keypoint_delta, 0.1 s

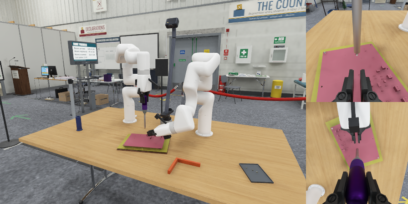R -56 239 1116, 0 100 1, -51 1 -86, 31. L -15 459 1095, -84 37 41, 44 0 90, 11. Camera 547, 0 23 97, 100 1 0

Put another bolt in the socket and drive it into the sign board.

R495501505482500472514500526 L504500498
